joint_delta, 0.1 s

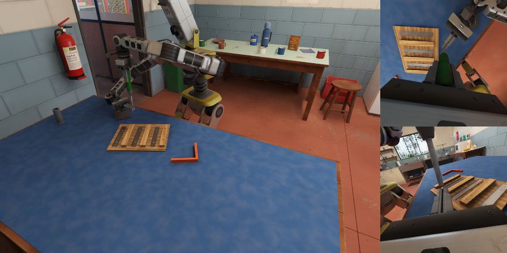R joints 39 49 -59 80 -27 74 -106, 408 -130 97, -16 99 -5, 99 17 0, 2. L joints 114 -11 -92 64 -66 95 19, 406 -122 292, 0 0 -100, -83 -56 0, 28. Torso joints 358. Base. Camera 977 959 734, -59 -60 -55, -71 70 -1

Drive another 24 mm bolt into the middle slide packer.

R500500500501500500500498 L494502496508496493504472
